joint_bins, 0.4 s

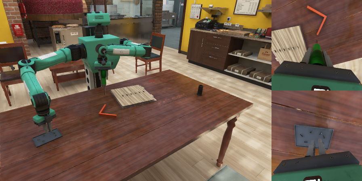R joints 87 69 -99 73 -87 78 -20, 600 -614 47, 0 0 -100, -39 92 0, 12. L joints 95 -4 -81 91 95 -99 65, 455 -167 233, -1 0 -100, -51 -86 0, 37. Torso joints 549. Base. Camera 1598 -678 747, -73 51 -45, 57 82 1

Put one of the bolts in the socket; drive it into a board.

128 126 127 124 128 128 170 28 128 128 128 128 128 128 128 0 129 128 128 128
